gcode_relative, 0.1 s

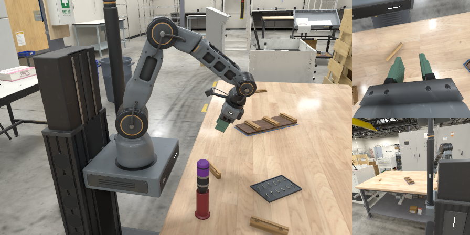R 361 148 172, -42 11 -90, 1 99 12, 37. Base. Camera 433 -851 616, -23 90 -38, 97 23 -3

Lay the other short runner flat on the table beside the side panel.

G91 G1 X0.1 Y-11.9 Z-12.2 A0.4 B2.6 C-5.9 S37.2
